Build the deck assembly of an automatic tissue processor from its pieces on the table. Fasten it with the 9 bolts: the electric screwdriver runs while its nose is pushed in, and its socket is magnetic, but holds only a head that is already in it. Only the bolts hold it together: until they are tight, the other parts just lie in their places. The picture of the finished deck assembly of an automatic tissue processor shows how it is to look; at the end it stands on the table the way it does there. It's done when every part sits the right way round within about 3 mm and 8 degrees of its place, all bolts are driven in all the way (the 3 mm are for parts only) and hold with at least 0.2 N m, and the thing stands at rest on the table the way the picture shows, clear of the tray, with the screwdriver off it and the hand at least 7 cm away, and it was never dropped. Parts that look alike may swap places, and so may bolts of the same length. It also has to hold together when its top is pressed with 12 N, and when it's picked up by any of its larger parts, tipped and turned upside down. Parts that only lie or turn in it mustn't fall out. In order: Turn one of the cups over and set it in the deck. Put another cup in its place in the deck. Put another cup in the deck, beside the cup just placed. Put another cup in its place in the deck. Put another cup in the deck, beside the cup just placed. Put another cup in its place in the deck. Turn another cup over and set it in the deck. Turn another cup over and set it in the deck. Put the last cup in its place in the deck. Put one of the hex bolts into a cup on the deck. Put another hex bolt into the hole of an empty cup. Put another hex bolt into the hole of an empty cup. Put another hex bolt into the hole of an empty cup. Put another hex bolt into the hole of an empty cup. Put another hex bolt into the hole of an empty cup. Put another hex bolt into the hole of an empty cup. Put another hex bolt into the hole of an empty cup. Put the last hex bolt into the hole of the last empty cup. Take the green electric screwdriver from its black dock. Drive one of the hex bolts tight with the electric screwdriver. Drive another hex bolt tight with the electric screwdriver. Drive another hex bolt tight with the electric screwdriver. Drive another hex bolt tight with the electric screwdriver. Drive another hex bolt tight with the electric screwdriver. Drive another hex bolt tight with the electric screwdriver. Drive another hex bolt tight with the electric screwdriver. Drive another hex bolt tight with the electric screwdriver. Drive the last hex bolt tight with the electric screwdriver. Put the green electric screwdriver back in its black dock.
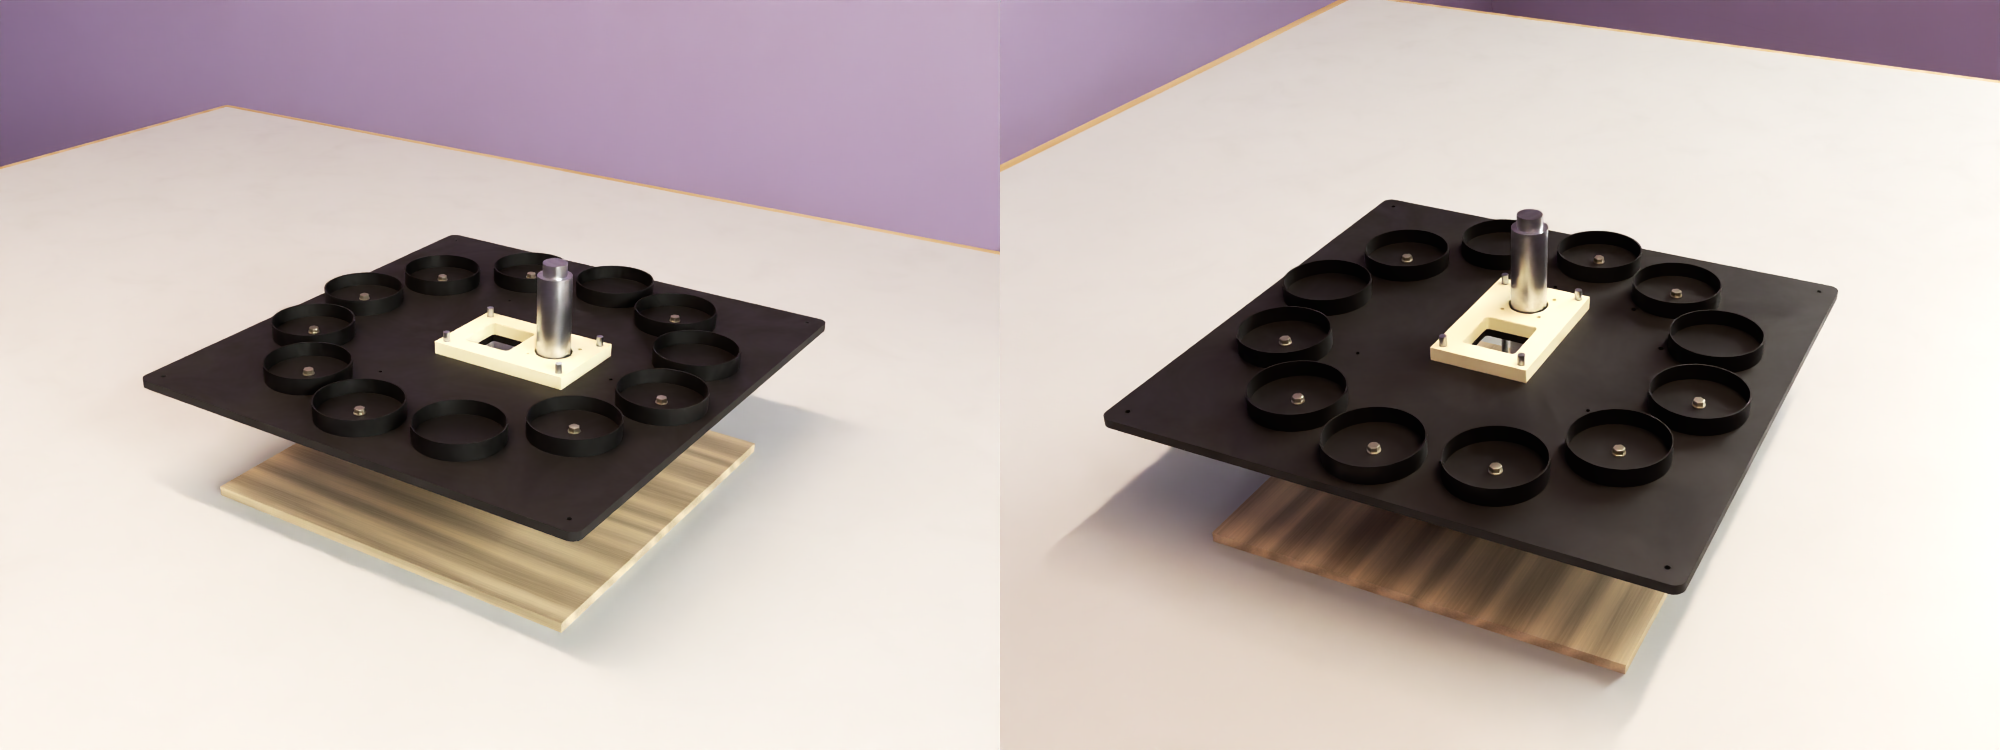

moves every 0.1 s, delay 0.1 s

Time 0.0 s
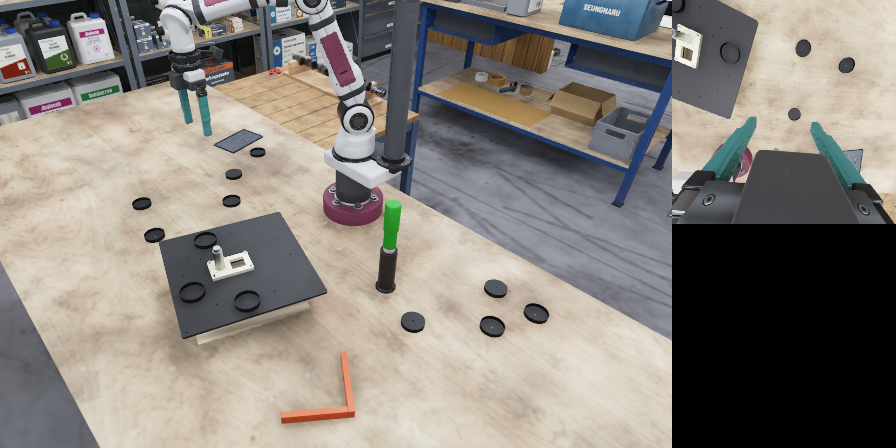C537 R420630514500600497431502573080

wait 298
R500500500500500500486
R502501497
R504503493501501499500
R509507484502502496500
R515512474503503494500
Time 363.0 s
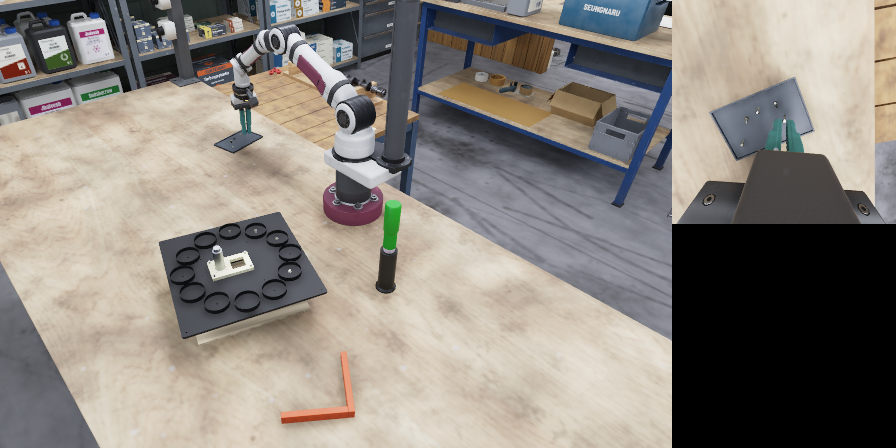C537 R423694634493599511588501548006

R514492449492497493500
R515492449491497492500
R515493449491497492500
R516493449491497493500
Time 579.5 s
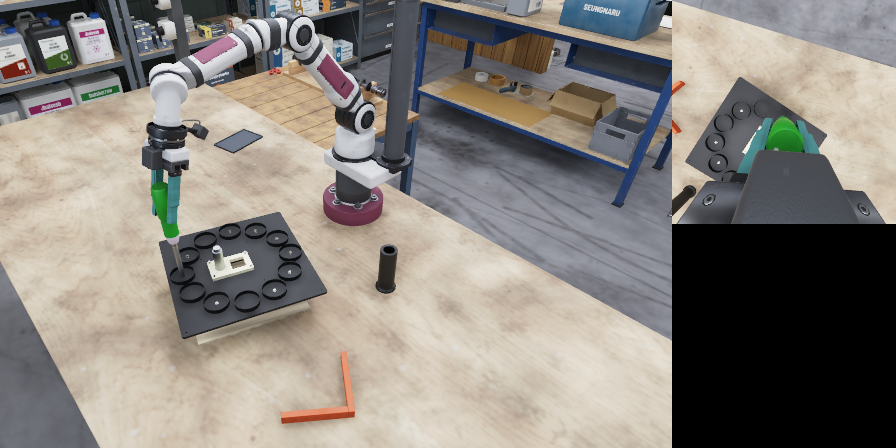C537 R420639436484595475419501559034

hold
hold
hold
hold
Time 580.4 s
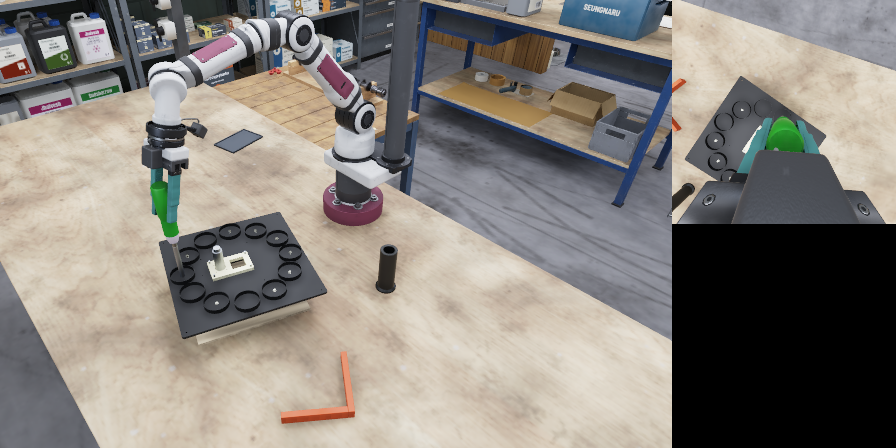C537 R420638436484595475417501556034

R500499500
R500498500
R500497500
R500495500
hold
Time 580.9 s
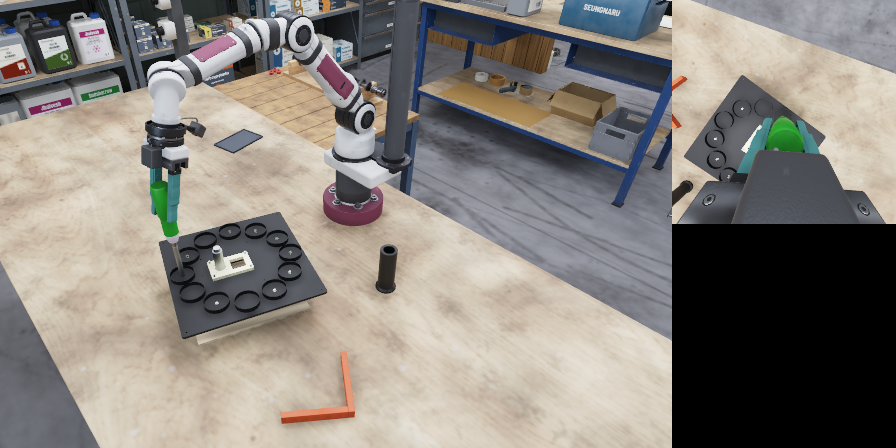C537 R420638436485595474416501555034

R500497501
hold
hold
hold
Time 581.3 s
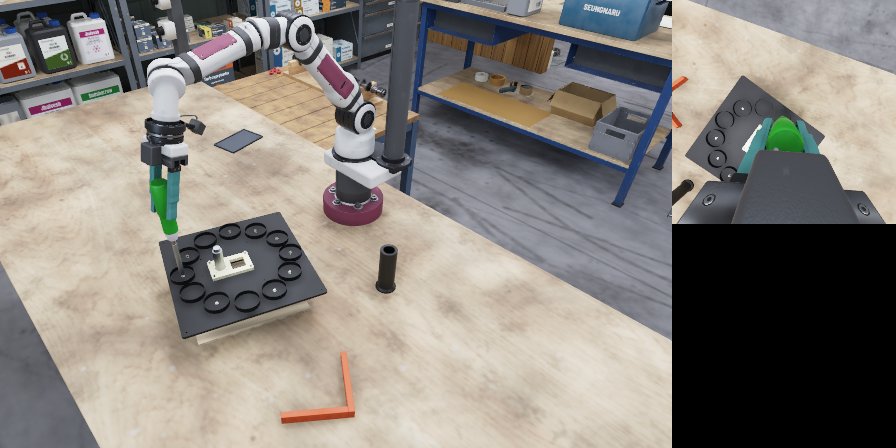C537 R420637436485595474416501555034

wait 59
R500498500
hold
R500497500
R500493501
R500490503500501500500
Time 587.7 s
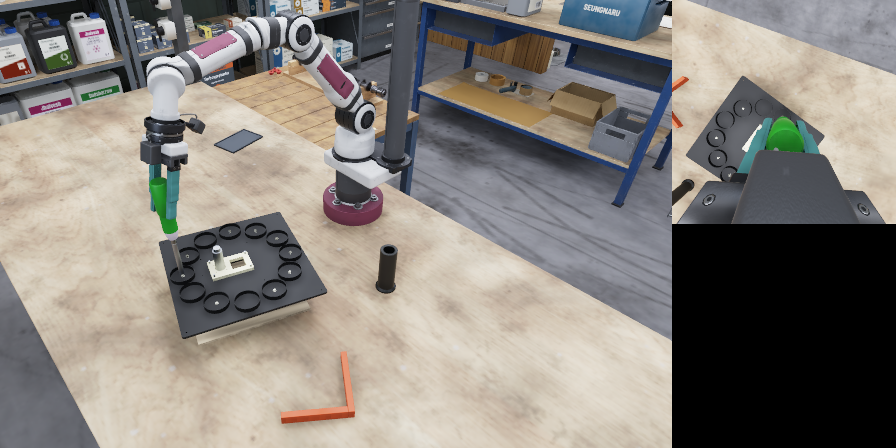C537 R420636436485595474416501555034

R499487510500504500500
R498488518500507500500
R498493526500511500500
R498499529500512500500
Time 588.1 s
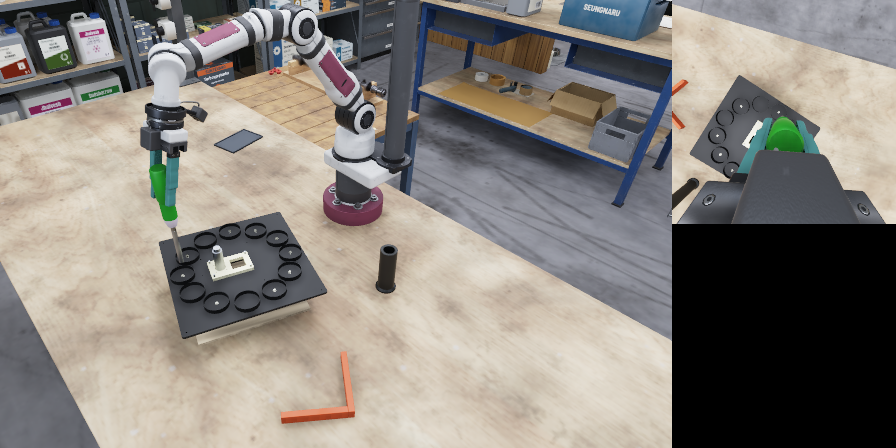C537 R419631442483595475421502561034

R498505525500510499500
R499509518500508499500
R499508510
R500505504
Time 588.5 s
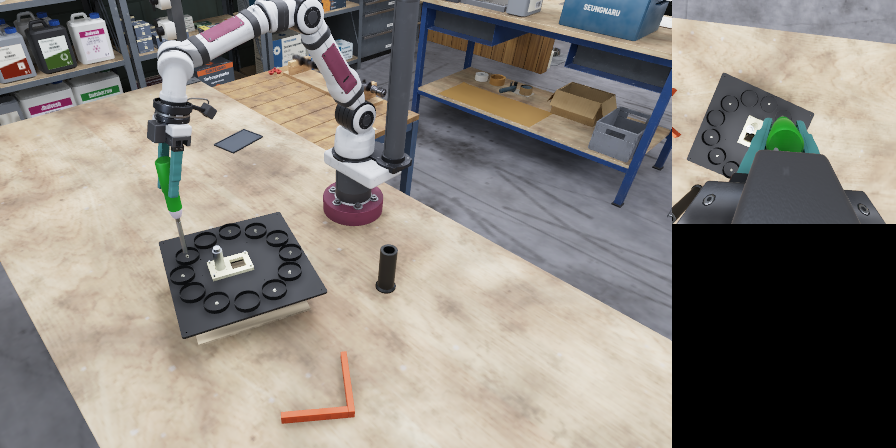C537 R418634452480595477430503572034

hold
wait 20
R500500500
hold
R500501500
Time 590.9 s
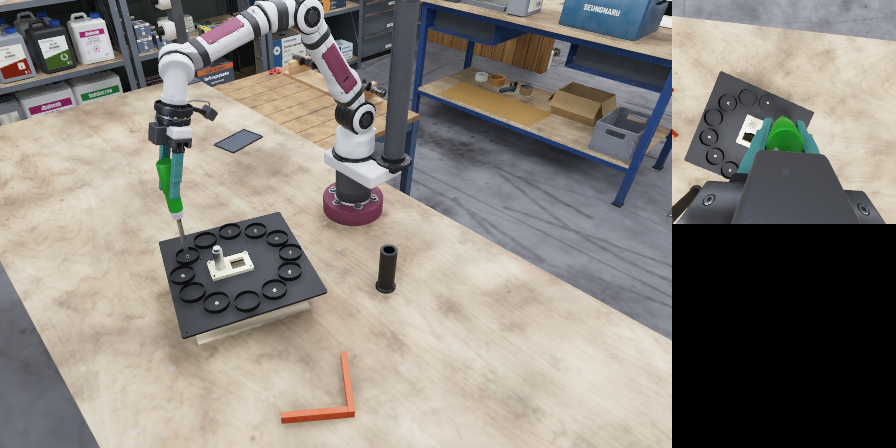C537 R418635452480595478430502572034

R500502500
R500503500
R500503500
R500502500
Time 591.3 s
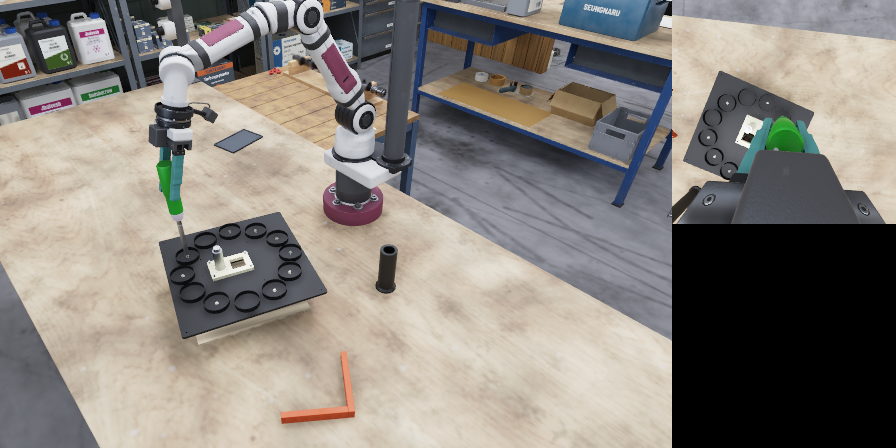C537 R418636452480595478430502572034

R500501500
hold
R501500500
hold
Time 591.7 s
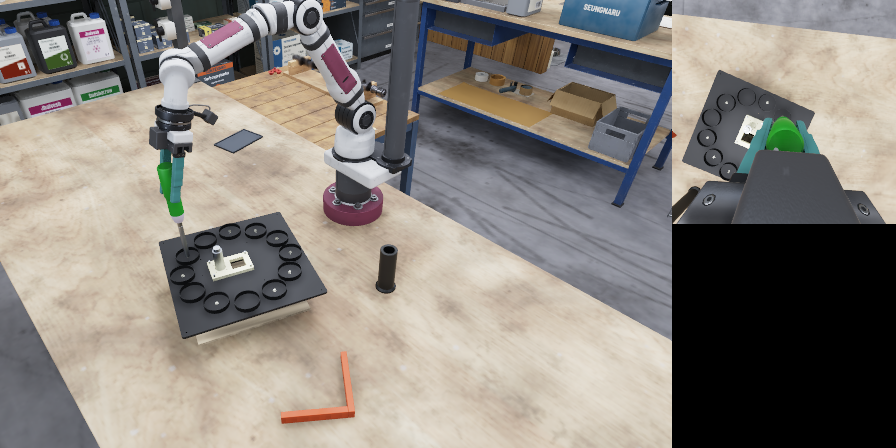C537 R418637452480595478430502572034

R500501500
R500502500
R500503500
R500504500
R500504500
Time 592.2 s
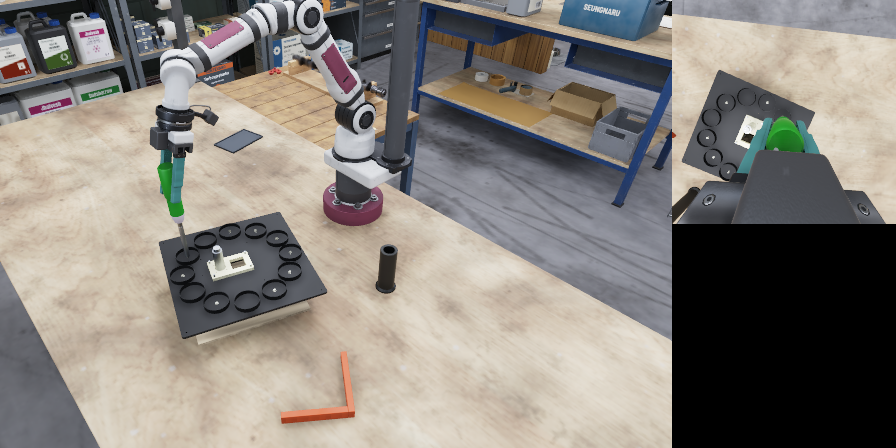C537 R418638452480595478430502572034

R500504500
R500504500
R500504500
hold
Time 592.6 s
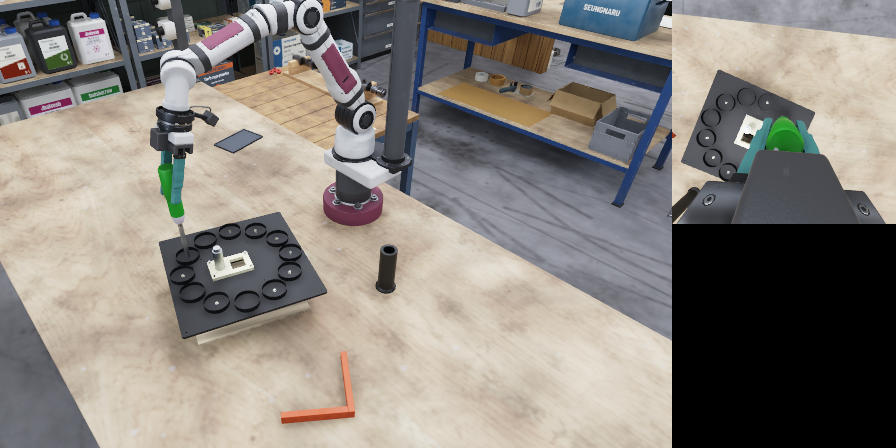C537 R418638452480595478430502572034

R500504500
hold
R500504500
hold
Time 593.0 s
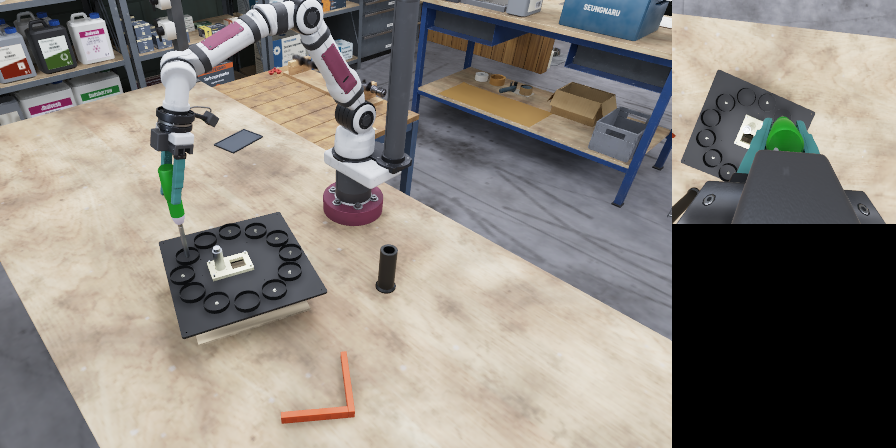C537 R418638452480595477430502572034

R500504500
hold
R500504500
hold
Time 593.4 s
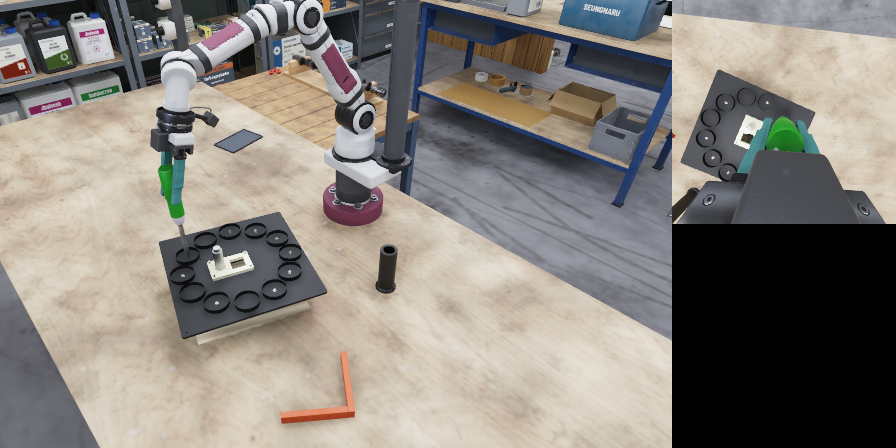C537 R418638452480595477430502572034

R500504500
hold
R500504500
hold
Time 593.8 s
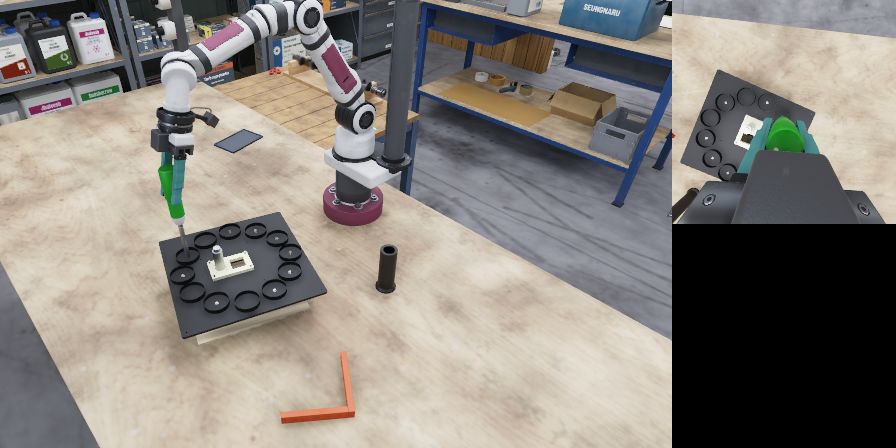C537 R418639452480595477430502572034

R500504500
hold
R500504500
hold
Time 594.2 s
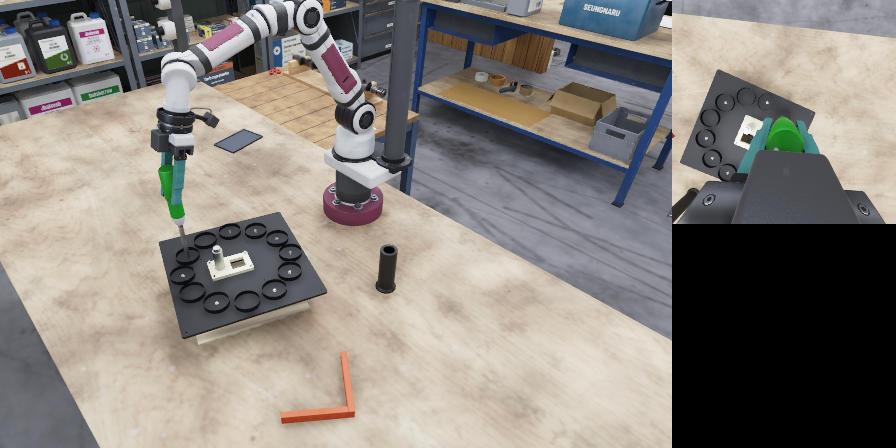C537 R418639452480595477430502572034

R500504500
hold
hold
hold
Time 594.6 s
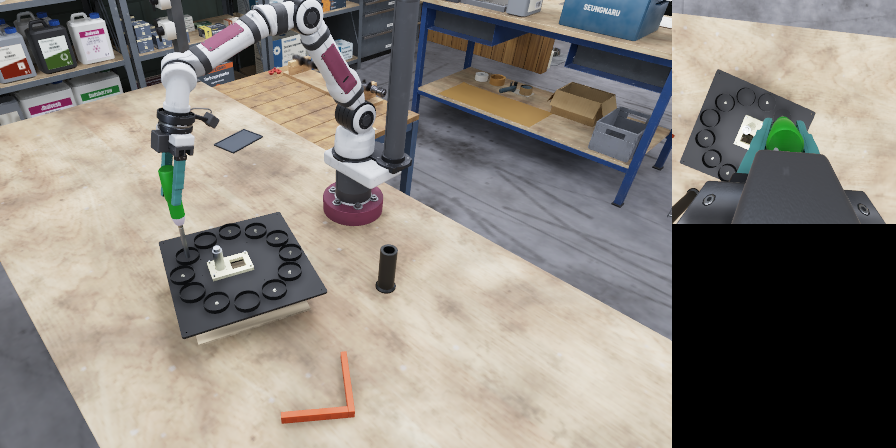C537 R418639452480595477430502572034

hold
hold
hold
hold
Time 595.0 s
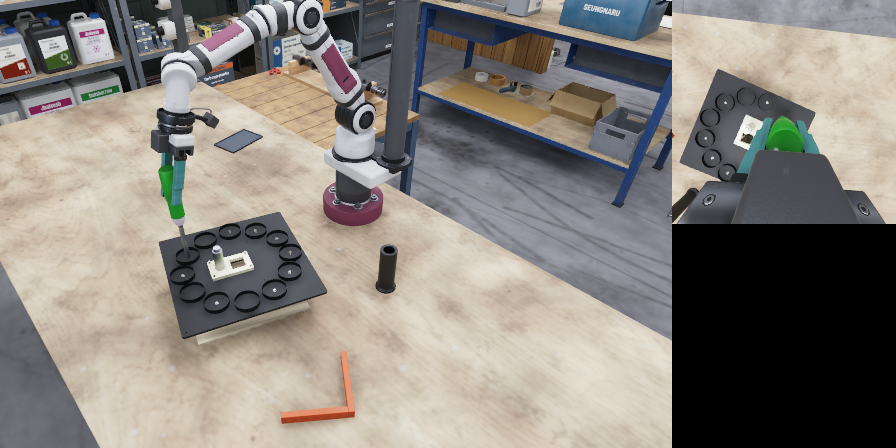C537 R418639452480595477430502571034

hold
R500502500
R500500500500498500500
R500499500500496500500
R500499500500496500500
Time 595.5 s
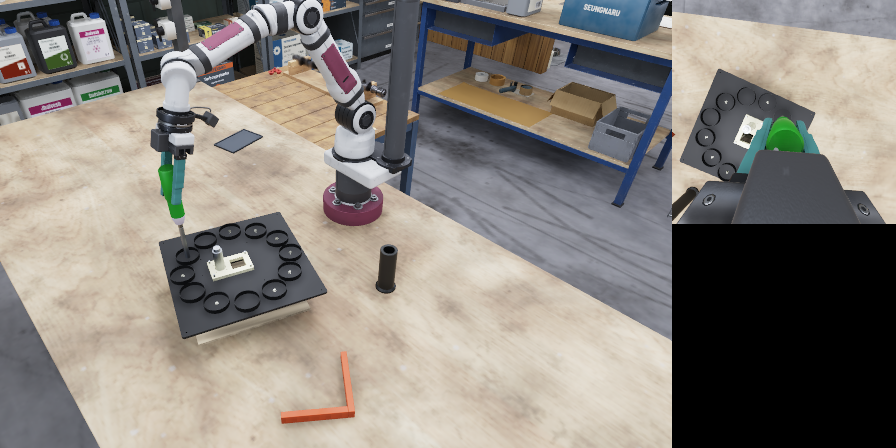C537 R418638452480595477429502570034

R500499500
R500498500
R500497500
R500496500
R500495500
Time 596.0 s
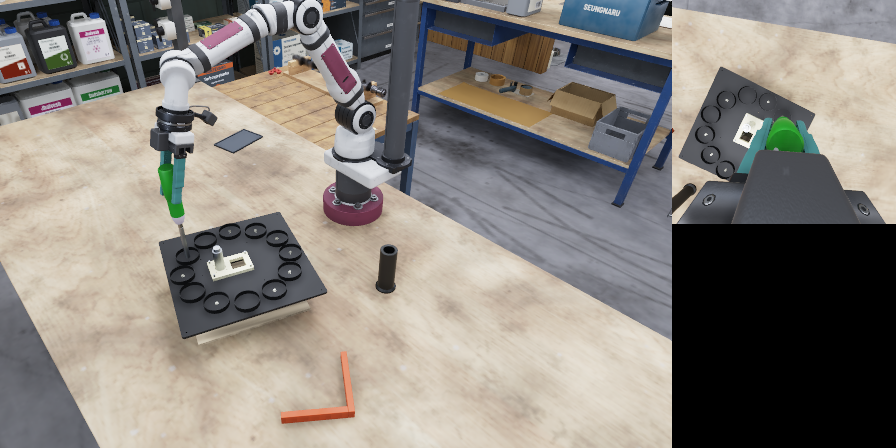C537 R418638452481595477427502568034

hold
R500498501
hold
R500499500
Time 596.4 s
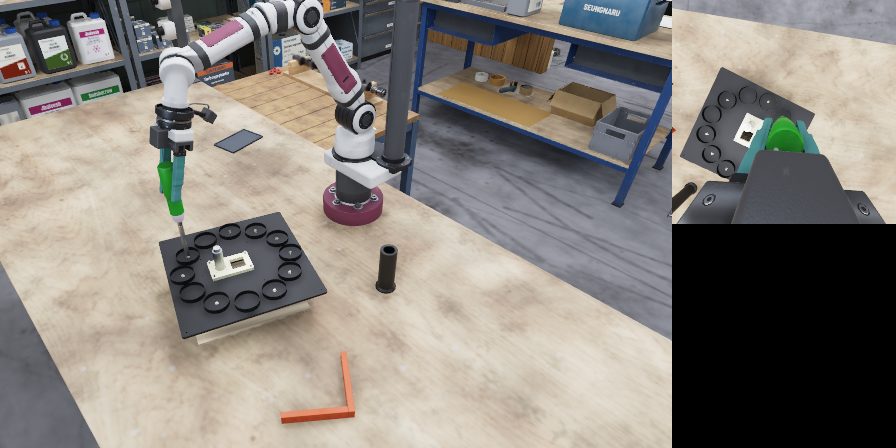C537 R418637452481595477427502568034

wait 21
R500498500
R500496500
R501492501
R503489504500501500500
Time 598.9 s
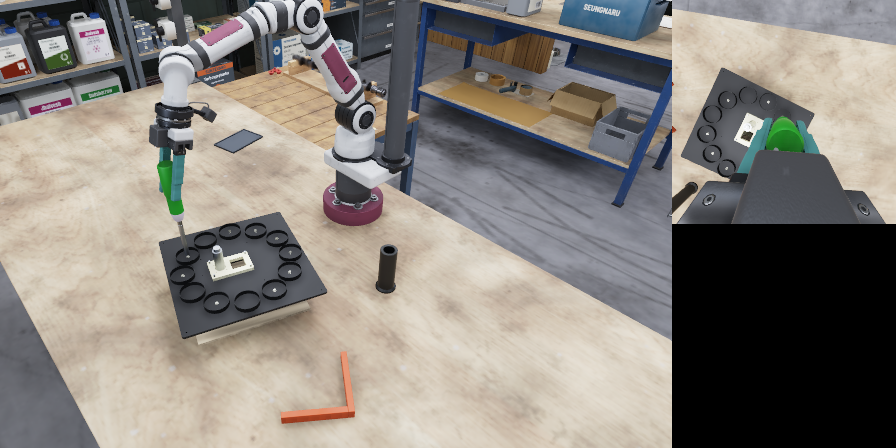C537 R418636452481595477427502568034

R507487511499502499500
R513487520499503499500
R519492529498505498500
R524496535498506497500
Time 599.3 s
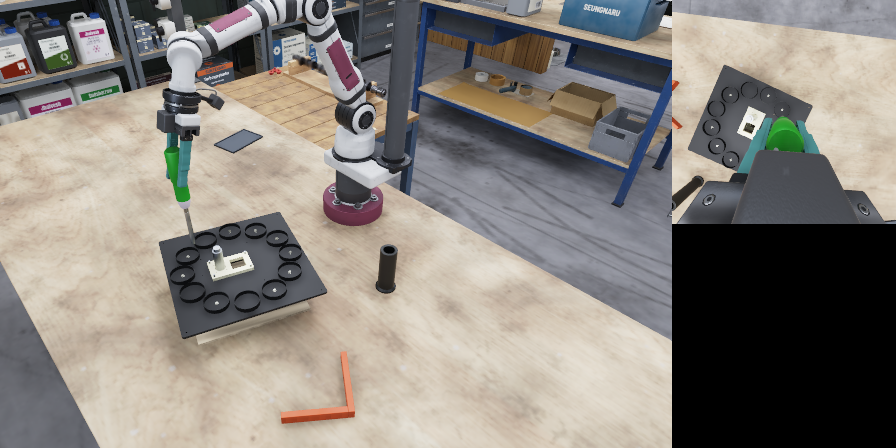C537 R422631458481595476429504571034

R526500538498507497500
R525504536498507497500
R520508529499505497500
R514510520500504498500
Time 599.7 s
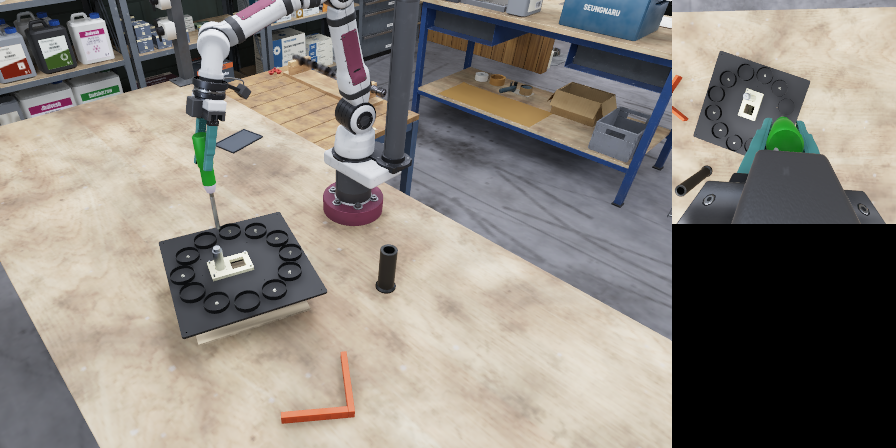C537 R432632474481594473437510577034

R508509511
R504506504
R501502501500500499500
hold
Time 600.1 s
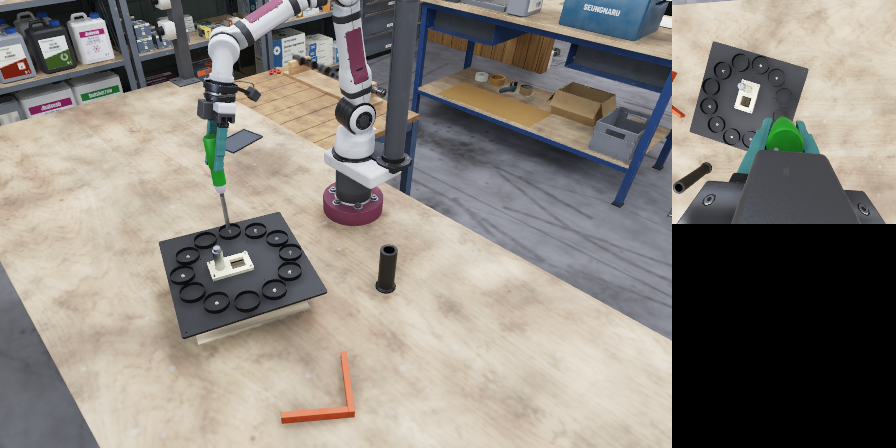C537 R435635478482595474439510579034

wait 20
R500500500
R500501499
R500502499
R501503500
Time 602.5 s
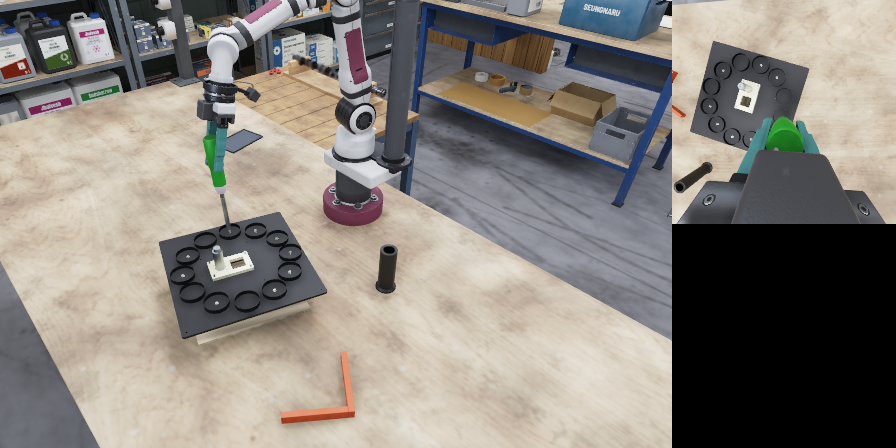C537 R435636478482595473439511579034

R501503500
R500502500
R500501500
hold
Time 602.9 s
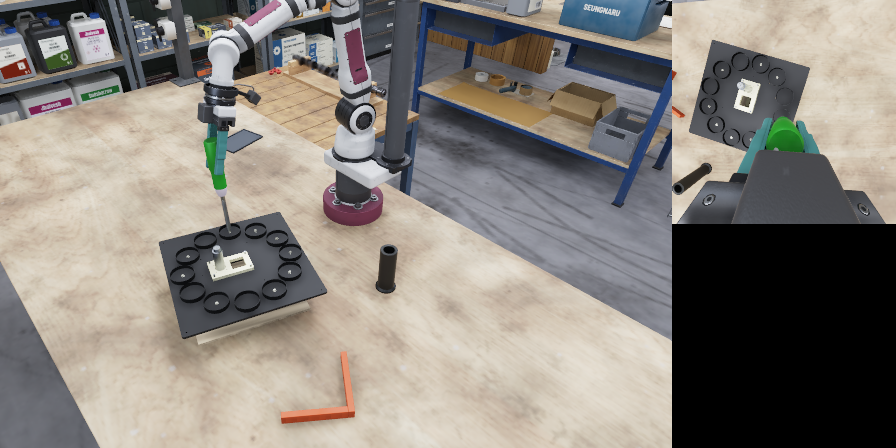C537 R435637478482595473439511579034

R501500499
hold
R501501500
R500501500
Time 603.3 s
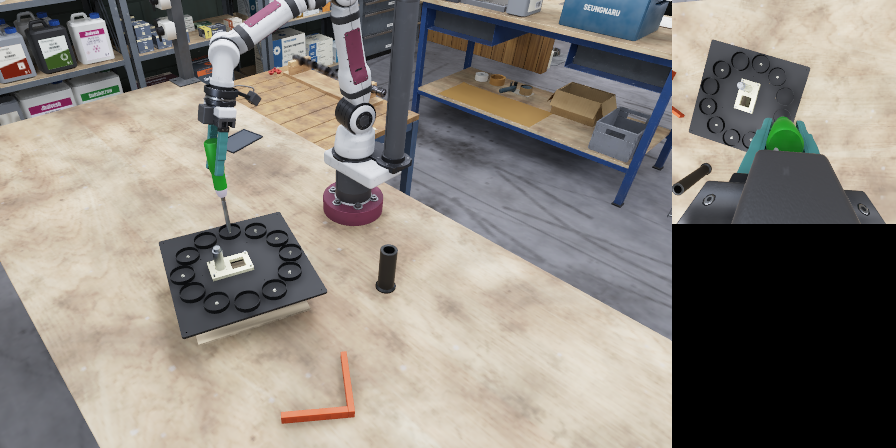C537 R436637477482595474439511579034

R500502500
hold
R502502497502500501500
R504502494504500503500
